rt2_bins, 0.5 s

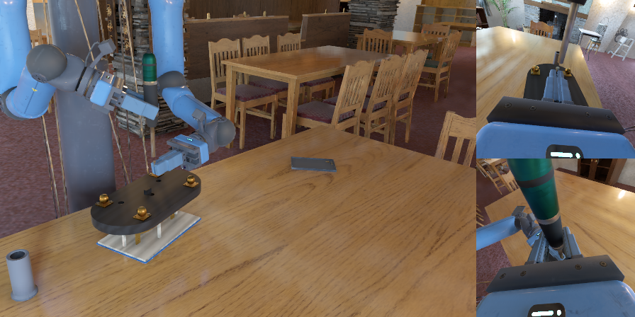R 454 -20 309, 38 81 -44, 91 -42 0, 30. L 453 -8 168, 26 -95 -15, -96 -26 1, 2. Base. Camera 1291 -403 573, -74 55 -38, 58 81 3

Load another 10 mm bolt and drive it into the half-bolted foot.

0 128 128 126 128 128 128 255 128 128 128 128 128 128 255 128 128 128
